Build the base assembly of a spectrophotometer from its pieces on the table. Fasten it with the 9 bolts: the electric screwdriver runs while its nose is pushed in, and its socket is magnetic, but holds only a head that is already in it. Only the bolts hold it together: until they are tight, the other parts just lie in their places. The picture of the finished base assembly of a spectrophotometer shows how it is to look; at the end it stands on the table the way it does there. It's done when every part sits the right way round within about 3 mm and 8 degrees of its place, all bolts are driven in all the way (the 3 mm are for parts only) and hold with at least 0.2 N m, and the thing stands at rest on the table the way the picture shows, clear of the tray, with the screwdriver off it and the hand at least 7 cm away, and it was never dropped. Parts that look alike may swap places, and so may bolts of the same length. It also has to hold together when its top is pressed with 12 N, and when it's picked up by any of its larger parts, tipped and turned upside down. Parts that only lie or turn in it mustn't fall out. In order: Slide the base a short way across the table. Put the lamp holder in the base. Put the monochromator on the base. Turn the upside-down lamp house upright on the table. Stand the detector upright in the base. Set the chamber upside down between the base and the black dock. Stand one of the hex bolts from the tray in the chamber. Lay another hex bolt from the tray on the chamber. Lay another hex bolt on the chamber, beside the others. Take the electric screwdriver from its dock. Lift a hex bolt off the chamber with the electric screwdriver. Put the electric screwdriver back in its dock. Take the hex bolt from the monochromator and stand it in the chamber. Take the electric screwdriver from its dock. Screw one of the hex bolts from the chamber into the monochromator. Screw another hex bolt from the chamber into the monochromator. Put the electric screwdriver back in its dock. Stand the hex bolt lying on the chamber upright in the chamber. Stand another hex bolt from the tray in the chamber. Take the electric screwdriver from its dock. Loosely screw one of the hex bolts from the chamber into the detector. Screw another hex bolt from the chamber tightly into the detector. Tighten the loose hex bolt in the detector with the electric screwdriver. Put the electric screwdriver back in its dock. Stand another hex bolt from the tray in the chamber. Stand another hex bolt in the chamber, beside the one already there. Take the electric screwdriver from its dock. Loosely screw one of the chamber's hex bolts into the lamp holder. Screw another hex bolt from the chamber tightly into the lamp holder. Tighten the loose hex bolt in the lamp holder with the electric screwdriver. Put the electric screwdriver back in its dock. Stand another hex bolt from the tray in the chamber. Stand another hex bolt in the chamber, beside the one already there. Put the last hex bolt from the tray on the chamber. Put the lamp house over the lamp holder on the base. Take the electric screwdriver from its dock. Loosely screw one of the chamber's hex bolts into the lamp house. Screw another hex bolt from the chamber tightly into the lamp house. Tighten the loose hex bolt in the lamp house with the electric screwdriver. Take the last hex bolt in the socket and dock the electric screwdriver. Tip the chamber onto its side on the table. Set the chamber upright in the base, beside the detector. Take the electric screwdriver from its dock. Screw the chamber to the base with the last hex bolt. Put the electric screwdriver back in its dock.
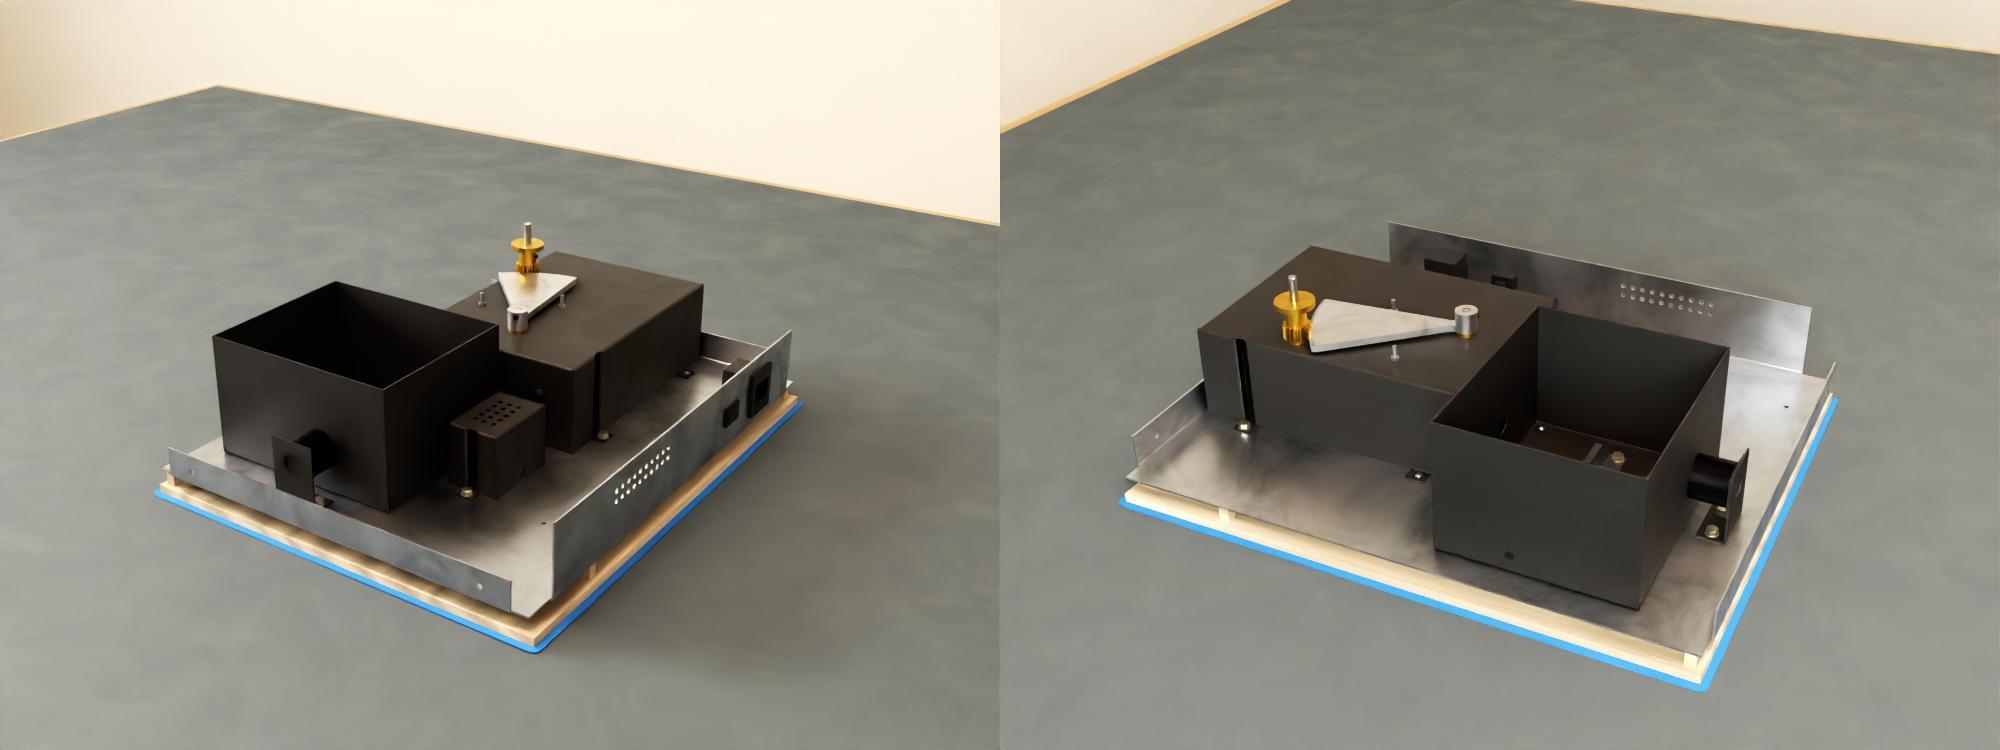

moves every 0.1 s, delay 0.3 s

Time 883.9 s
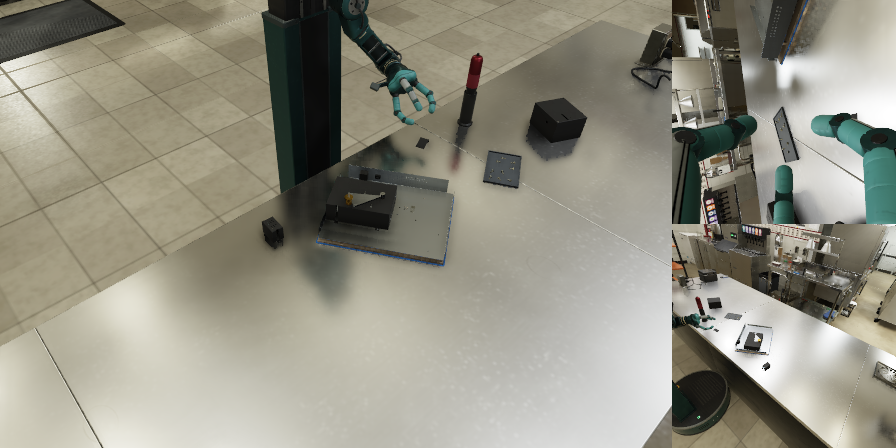C544 R561707579539543419536574557058t500462652i533519652m468519652e511641619

R501505495513524481500
R501505495512524481500
R500504496512524481500
R500504497511525481500
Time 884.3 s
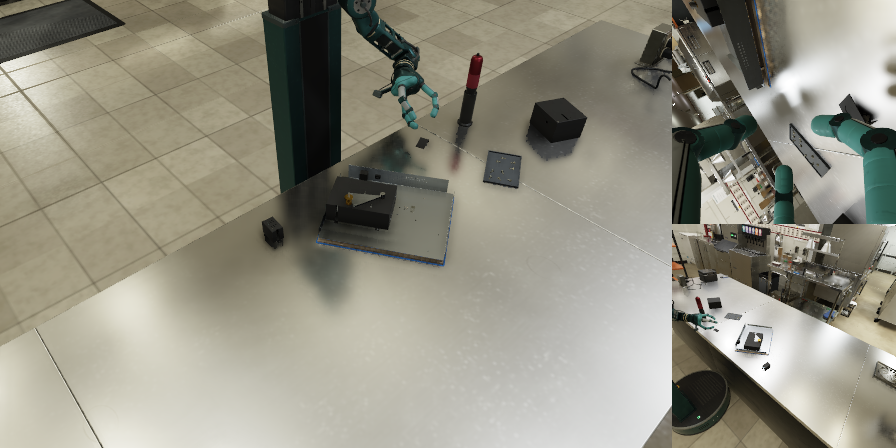C544 R561710576525550417574546550058t500462652i533519652m468519652e517640620

R501504497511525481500
R501503497510525482500t500499500m499500500
R500502497510526482500
R500502497510526482500
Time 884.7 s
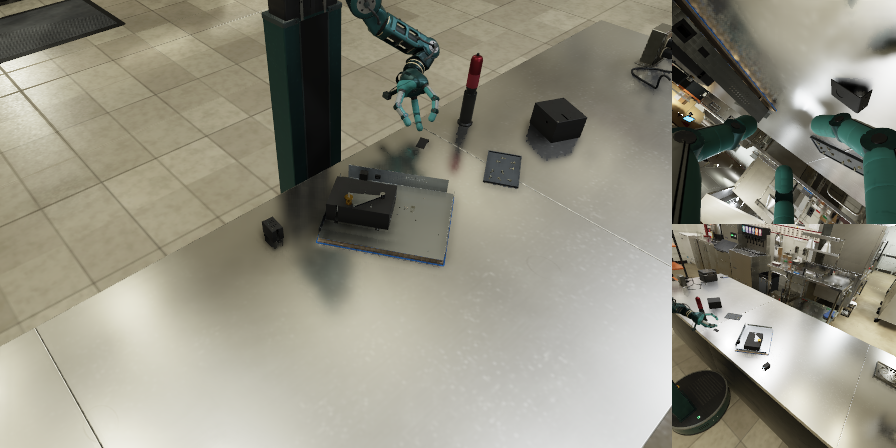C544 R560712574510558419596514522058t500462652i533519652m468519652e520640619

R501502498510527483500
R501502498509527484500
R501502498509527485500
R501502498509528485500
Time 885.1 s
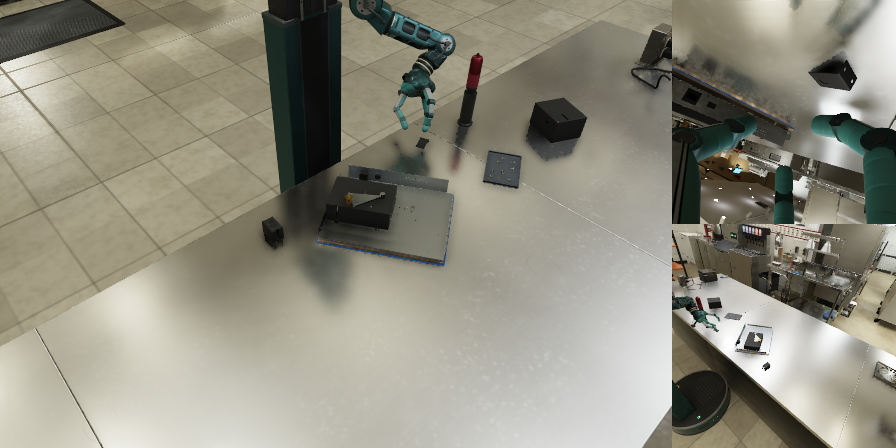C544 R560713574497568427598486483059t500462652i533519652m467519652e522640617

R502502498508529485500
R502503498508529486500
R502503498509528486500
R502502498508528486500
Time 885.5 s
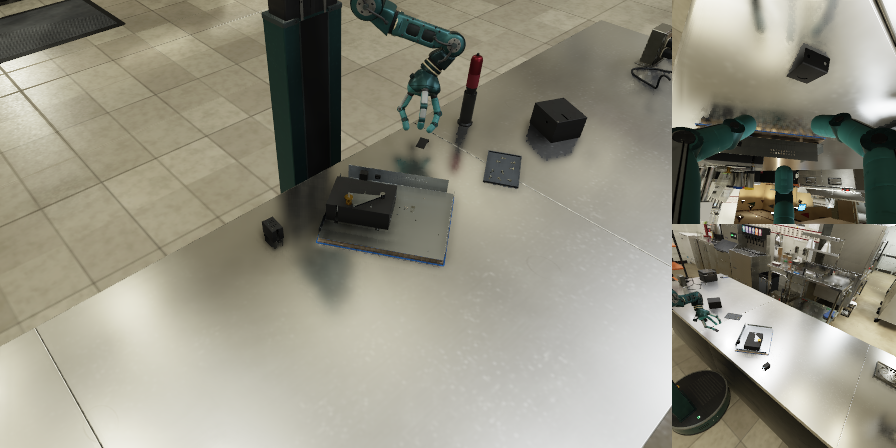C544 R560714573485578440576470443059t500462652i533519652m467519652e523639614

R501502498508529487500
R502503498508529487500
R502503498508529486500
R501503498508529486500
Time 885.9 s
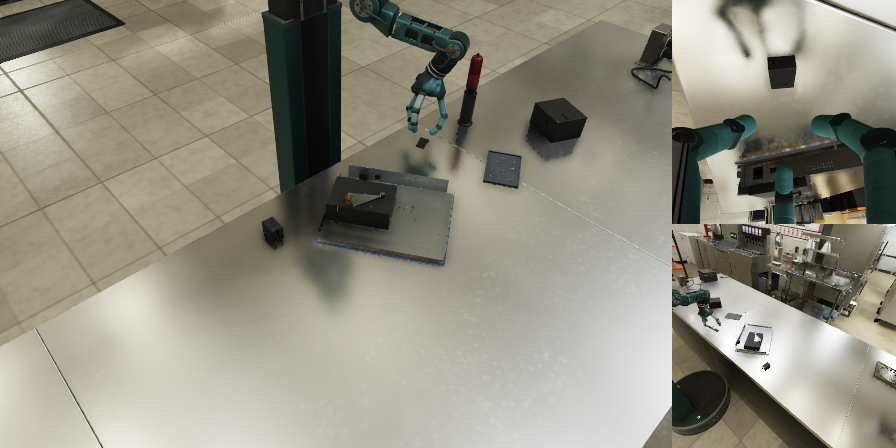C544 R561716573480588457538467414059t500462652i533519652m467519652e523639611

R501502498508529487500
R501502498508529487500
R501502499507527488500
R500503499506523489500
